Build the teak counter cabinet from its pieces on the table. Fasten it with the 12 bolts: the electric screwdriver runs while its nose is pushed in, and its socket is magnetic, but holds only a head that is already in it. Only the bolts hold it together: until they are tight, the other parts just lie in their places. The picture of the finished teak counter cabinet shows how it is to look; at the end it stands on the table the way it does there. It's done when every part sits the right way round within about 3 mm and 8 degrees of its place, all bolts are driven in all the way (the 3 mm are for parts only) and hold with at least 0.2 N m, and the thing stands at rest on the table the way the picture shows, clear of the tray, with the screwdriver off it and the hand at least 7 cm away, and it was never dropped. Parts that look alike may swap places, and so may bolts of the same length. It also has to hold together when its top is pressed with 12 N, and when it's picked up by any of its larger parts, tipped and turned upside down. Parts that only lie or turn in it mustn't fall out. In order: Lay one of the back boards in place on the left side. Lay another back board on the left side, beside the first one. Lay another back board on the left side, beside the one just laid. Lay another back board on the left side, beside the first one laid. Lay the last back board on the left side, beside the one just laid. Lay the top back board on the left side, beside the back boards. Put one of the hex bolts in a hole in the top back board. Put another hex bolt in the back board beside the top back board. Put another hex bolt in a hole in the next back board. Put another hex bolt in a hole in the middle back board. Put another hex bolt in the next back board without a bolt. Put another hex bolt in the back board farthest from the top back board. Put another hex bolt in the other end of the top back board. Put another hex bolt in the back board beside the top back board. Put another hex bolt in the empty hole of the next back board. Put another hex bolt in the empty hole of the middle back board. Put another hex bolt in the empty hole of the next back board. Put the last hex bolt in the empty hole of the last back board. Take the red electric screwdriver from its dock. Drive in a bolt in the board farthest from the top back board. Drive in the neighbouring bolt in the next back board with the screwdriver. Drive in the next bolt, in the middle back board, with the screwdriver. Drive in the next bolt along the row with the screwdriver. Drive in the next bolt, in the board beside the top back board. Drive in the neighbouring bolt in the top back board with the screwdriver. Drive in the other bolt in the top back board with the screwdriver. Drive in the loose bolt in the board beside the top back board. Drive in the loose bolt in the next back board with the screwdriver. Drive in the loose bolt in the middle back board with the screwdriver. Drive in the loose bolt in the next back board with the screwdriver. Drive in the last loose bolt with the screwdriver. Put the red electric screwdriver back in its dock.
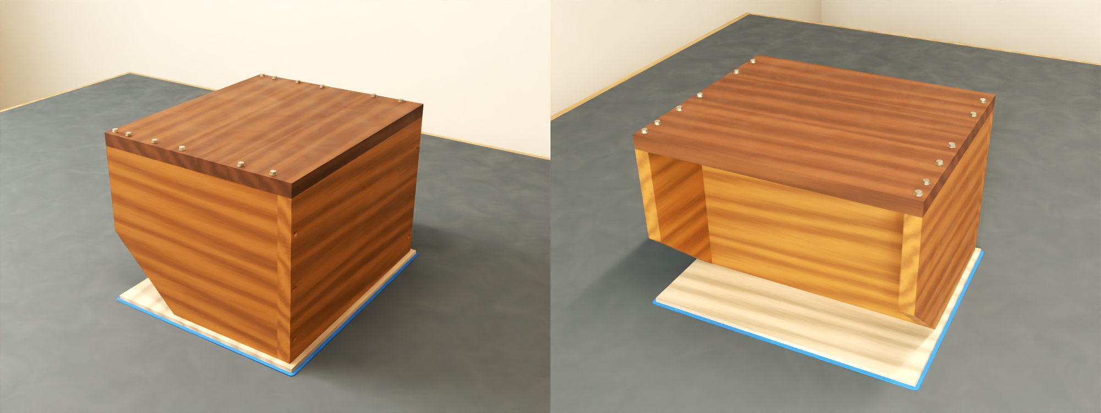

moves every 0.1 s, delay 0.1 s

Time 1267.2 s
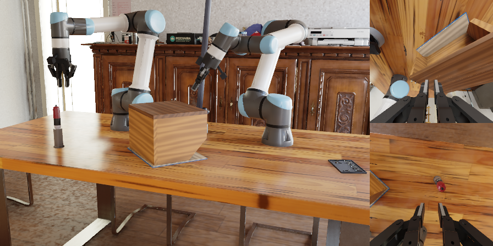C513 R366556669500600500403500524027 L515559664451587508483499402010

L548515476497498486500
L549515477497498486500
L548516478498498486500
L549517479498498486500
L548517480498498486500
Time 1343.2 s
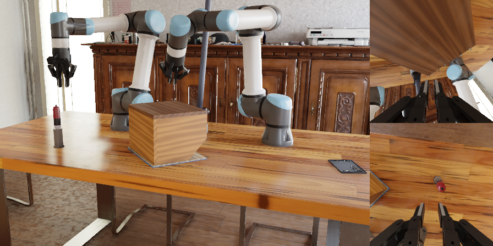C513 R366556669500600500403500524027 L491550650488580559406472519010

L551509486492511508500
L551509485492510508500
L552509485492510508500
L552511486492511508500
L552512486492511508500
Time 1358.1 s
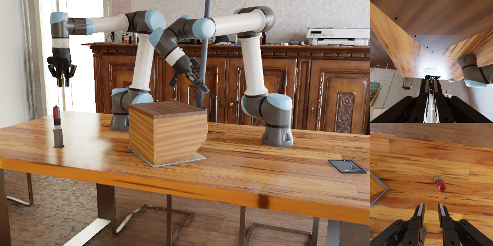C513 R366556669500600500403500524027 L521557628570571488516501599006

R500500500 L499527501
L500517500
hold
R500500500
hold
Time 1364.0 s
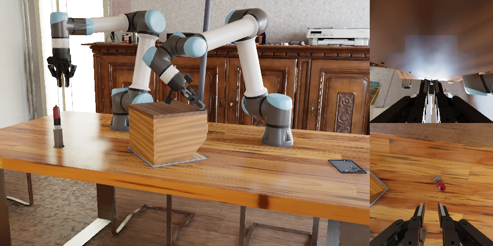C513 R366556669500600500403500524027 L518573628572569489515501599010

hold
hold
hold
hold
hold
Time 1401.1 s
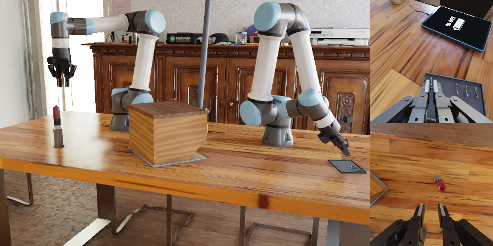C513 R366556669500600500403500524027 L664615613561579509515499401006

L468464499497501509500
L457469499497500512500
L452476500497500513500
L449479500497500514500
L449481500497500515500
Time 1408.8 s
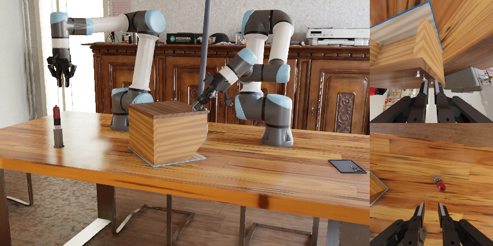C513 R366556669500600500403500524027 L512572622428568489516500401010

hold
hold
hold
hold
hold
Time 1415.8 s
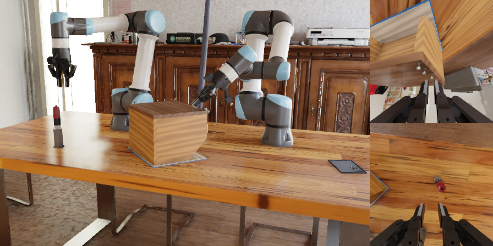C513 R366556669500600500403500524027 L512567622428568489516500401010

L512469496499500496500
L527478492499500490500
L540493490499500486500
L548505488499500484500
L551512488500501484500
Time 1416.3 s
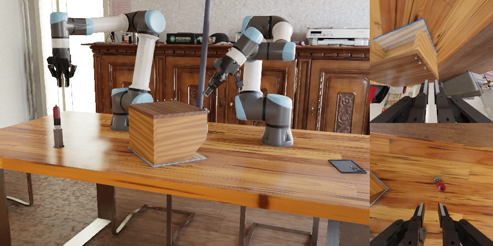C513 R366556669500600500403500524027 L525558618439578487515496401010

L552514489500501483500
L551515489500501483500
L550517489500501483500
L550519489501501484500
L550519489501501484500
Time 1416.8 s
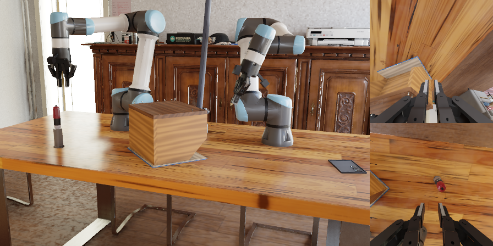C513 R366556669500600500403500524027 L553566612463592488512491401010

L552519489501502484500
L552518489500502484500
L551517490500501484500
L553516489501501484500
L552515489501502485500
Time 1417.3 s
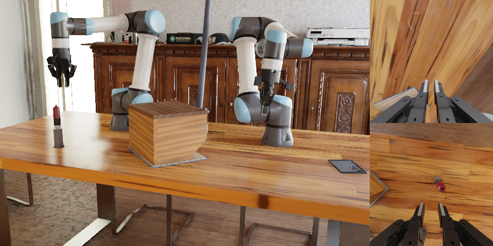C513 R366556669500600500403500524027 L581575607488599489506490401010

L554516490501502484500
L554516490500501484500
L554515490500501484500
L553515491501502484500
L552515491501502485500
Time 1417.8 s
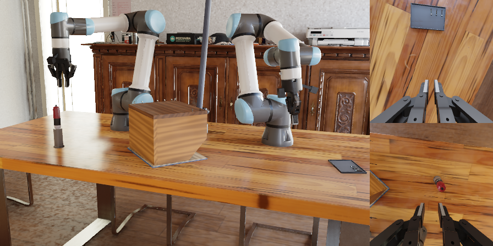C513 R366556669500600500403500524027 L609583601515599491500491400010

L551516490501501485500
L551517490501501484500
L551517490501502484500
L551517492501502485500
L551519492501501485500
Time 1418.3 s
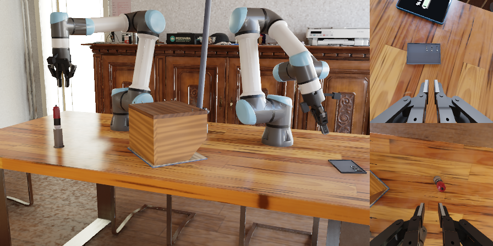C513 R366556669500600500403500524027 L637591596539592493495495400010

L549522492501501485500
L545528492501501486500
L541533493501501487500
L529537496501501490500
L515538498501500494500
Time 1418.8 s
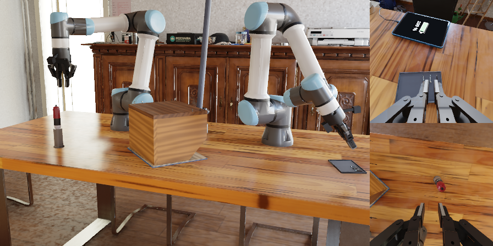C513 R366556669500600500403500524027 L661605592559581495493499400010

L504533499
L500528501
L500518501
hold
hold
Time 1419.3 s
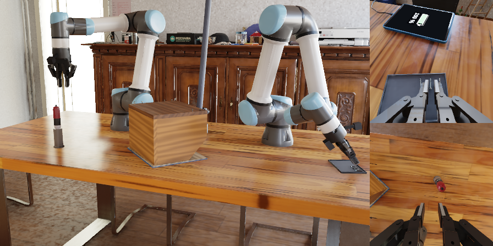C513 R366556669500600500403500524027 L664619592561579496493500400010

hold
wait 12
L500501500
L500504500
L499507500
L499508500500499500500
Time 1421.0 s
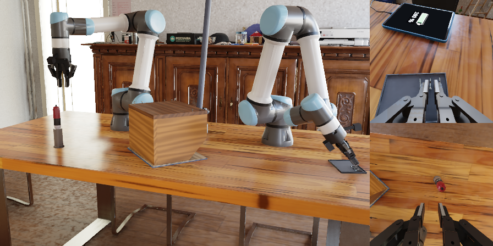C513 R366556669500600500403500524027 L664620592561579495493500400010

L500506500
L501504500
L501503500
L500503501
hold
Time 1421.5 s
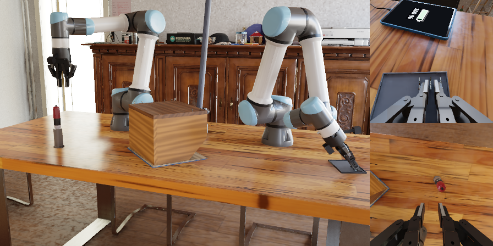C513 R366556669500600500403500524027 L664623592561579496494500400010

L500501500
L500501500
hold
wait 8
L500500500500500500490
hold
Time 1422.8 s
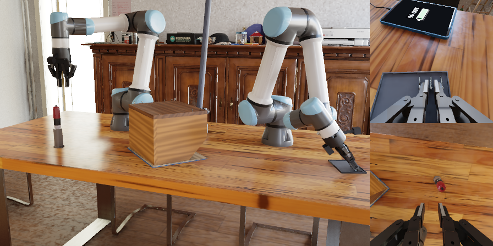C513 R366556669500600500403500524027 L664623592561579496494500400010

hold
hold
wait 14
L500495500
L500486501
L498475501
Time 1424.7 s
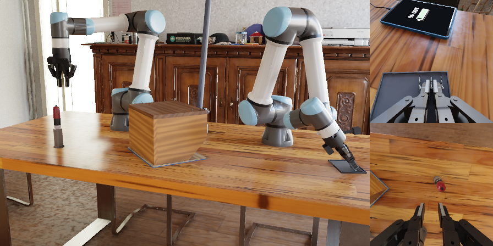C513 R366556669500600500403500524027 L664623592562579496494500400006

L495465501500501501500
L486460502499501503500
L474463503499500507500
L464467504500500510500
L458474505500501512500
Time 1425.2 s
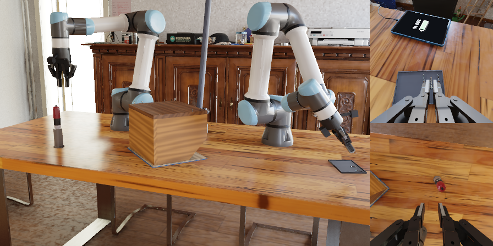C513 R366556669500600500403500524027 L657605593558581494492498400006

L454478506500501513500
L452480505500500514500
L450480505501500515500
L448482506501500515500
L447482507501500515500
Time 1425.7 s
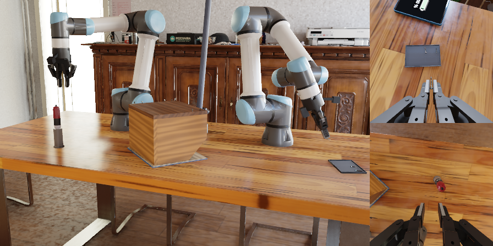C513 R366556669500600500403500524027 L633593596539592493492496400006

L447483507501500515500
L449484508501500515500
L451485508501500515500
L451483507501500515500
L448482507502500515500
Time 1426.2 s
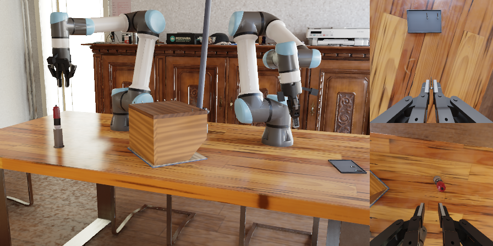C513 R366556669500600500403500524027 L605584600515599493493494400006

L447482506502500514500
L446483505501500514500
L447484505501500515500
L450484507501500515500
L451483508501500515500
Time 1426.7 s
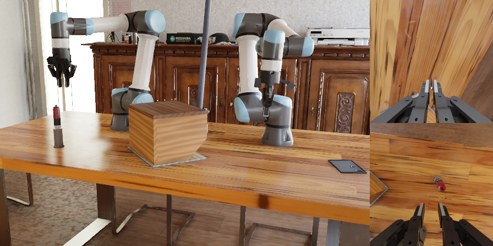C513 R366556669500600500403500524027 L576574604490599495494495400006

L450482507501500515500
L450483507502500515500
L449482507502501515500
L450482507502501515500
L450481507501500515500
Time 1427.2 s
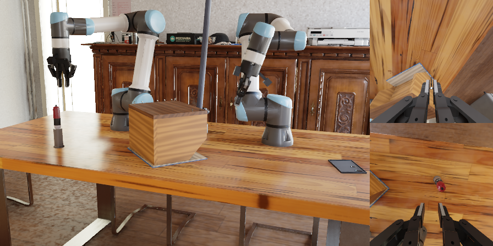C513 R366556669500600500403500524027 L549564609466594498495496400006

L448481508502500515500
L449483508502501515500
L449486507502501516500
L448490507502501517500
L451498507502501516500
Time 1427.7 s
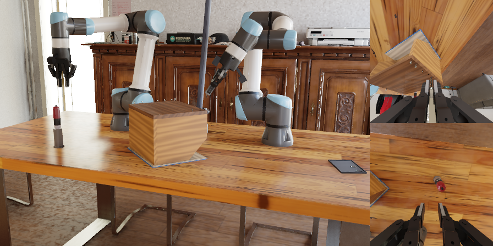C513 R366556669500600500403500524027 L522555614443582501495498400006

L456509507502501514500
L468520506502501511500
L484529503
L495529500501500503500
L499525499
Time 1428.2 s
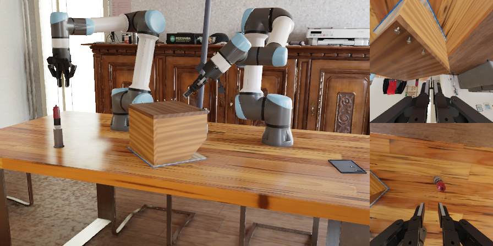C513 R366556669500600500403500524027 L503561617428569505493500400006

L500515500
L500506500
hold
hold
hold
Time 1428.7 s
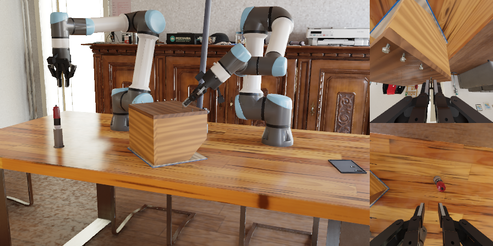C513 R366556669500600500403500524027 L503568617427569505493500400006

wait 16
L500501500
L502503499
L503505499
L503505500
L502504500
L501503499
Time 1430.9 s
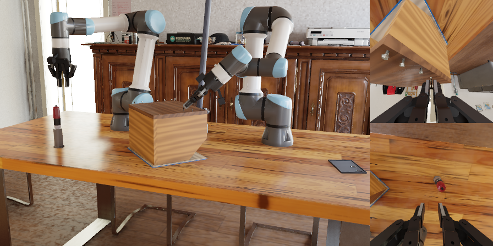C513 R366556669500600500403500524027 L504570617427569505493501400006

L500502499
L500502500
L500502500
L500502500
L500502500
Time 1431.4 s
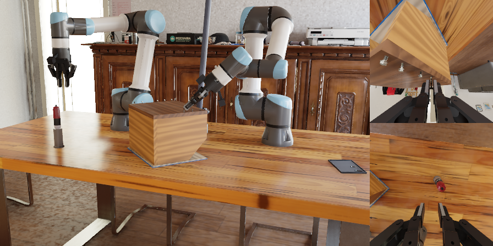C513 R366556669500600500403500524027 L504571617427568505493500400006

L500503500
L500504500
L500500500500500500500
L500500500500500499500
hold
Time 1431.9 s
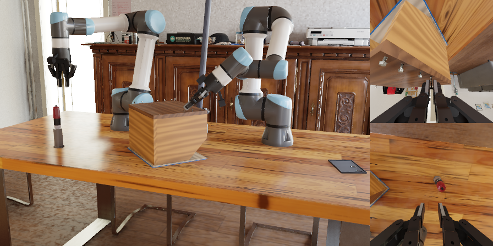C513 R366556669500600500403500524027 L504571617427568505493500400006

hold
hold
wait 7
L501501500
L501502500
L500502500
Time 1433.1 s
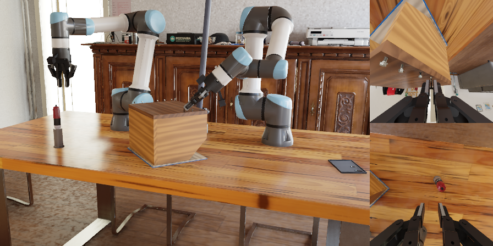C513 R366556669500600500403500524027 L504571617427569505493500400006

L499502500
L500502500
L500502500
hold
hold
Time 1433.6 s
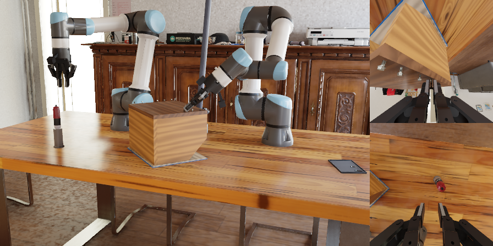C513 R366556669500600500403500524027 L504572617427569505493500400006

hold
hold
hold
L500500500500500500514
L500500500500500500504
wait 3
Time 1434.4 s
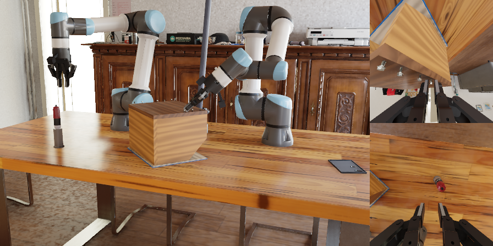C513 R366556669500600500403500524027 L504572617427569505493500400010

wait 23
L500497500
L500489500
L500479499
L502470499
L508468498499499497500
